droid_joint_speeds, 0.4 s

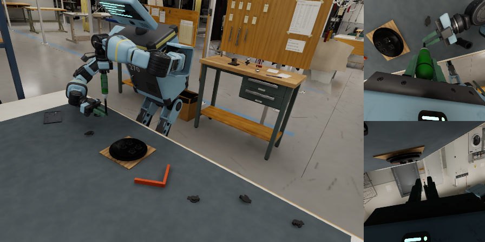R joints 72 23 -69 84 127 -50 96, 442 77 872, -25 94 -22, -97 -26 -1, 16. L joints 123 28 -82 108 101 -98 50, 440 89 1051, -1 -1 -100, -51 -86 1, 33. Torso joints 425. Base. Camera 1107 1060 1466, -73 -50 -47, -61 79 10

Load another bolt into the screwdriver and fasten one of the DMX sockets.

[0.00, 0.08, 0.04, 0.03, 0.02, -0.06, -0.01, 0.86, 0.00, 0.00, 0.00, 0.00, 0.00, 0.00, 0.00, 1.00, 0.000, 0.000, 0.000, 0.000]
